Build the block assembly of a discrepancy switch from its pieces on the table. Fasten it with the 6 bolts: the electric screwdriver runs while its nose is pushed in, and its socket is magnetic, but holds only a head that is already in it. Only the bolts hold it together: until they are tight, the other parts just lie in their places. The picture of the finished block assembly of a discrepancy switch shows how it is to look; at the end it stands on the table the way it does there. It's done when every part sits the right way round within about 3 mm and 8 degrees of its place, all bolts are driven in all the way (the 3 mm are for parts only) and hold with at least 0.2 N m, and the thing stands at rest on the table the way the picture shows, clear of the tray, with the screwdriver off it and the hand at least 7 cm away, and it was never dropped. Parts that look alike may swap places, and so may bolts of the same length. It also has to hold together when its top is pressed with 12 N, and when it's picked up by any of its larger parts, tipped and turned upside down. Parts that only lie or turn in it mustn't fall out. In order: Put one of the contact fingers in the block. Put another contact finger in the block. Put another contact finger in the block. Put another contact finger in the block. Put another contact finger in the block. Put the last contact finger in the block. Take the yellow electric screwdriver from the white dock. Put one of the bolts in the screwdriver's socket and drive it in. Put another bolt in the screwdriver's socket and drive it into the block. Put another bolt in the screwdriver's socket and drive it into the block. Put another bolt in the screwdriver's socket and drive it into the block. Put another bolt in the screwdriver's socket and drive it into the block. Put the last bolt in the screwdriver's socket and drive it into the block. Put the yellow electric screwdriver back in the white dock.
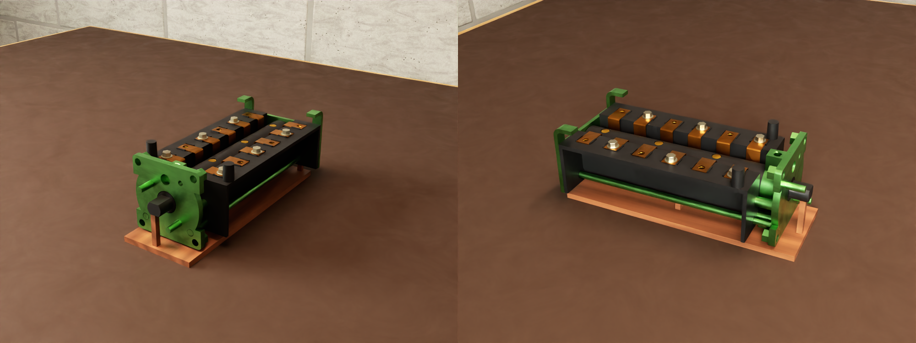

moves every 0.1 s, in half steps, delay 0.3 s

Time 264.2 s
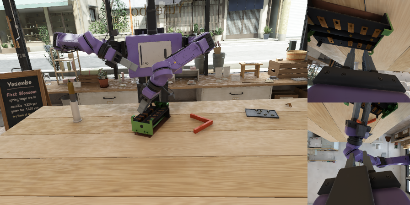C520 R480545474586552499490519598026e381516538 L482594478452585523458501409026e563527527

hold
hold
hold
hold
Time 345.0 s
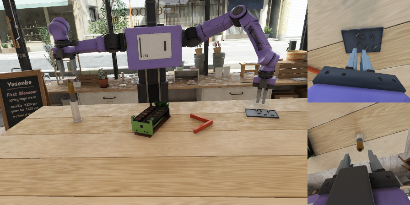C520 R391554512502600501401502515056e365530587 L634604505495600500588504453015e621499570

R498512501 L513522498499496498500
L506514498
R500502500 L503506500
hold
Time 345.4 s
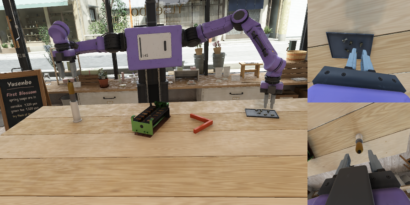C520 R390558512503600501402502518056e366531589 L643610504499600499592501462018e622504567

hold
hold
L500500500500500500503
hold
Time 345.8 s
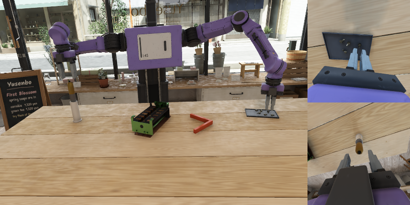C520 R390558512503600501402502518056e366531589 L644612504499600499593500462013e622505567

L500500500500500500497
hold
hold
hold
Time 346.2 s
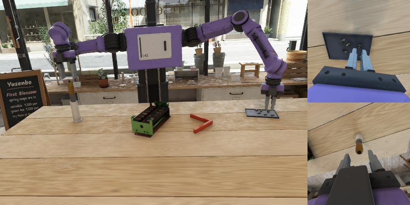C520 R390558512503600501402502518056e366531589 L644612504499600499593500462016e622505567

hold
hold
L500500500500500500503
hold
hold
L500500500500500500497
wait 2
